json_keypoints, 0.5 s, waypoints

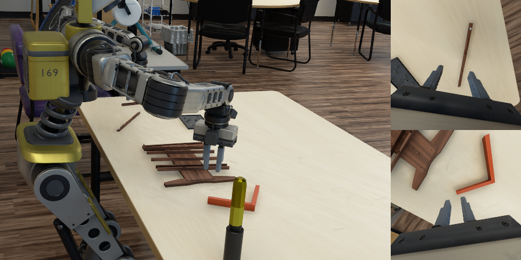R 330 -329 871, -1 0 -100, 77 -64 -1, 24. L 307 340 858, 0 -1 -100, -75 66 0, 60. Base. Camera -263 -1587 1481, 37 86 -34, 93 -37 7
{"right": {"points": [331.2, -329.7, 990.7, 313.1, -315.2, 870.9, 347.1, -343.7, 870.5]}, "left": {"points": [306.9, 340.7, 978.2, 277.0, 366.3, 858.0, 336.7, 313.7, 858.3]}, "base": [0.0, 0.0, 0.000]}

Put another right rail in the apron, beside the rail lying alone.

{"right": {"points": [331.4, -329.7, 990.7, 313.2, -315.2, 870.8, 347.2, -343.8, 870.5]}, "left": {"points": [301.6, 387.4, 966.2, 269.5, 410.3, 846.1, 334.1, 363.9, 846.3]}, "base": [-0.5, 0.0, 0.000]}
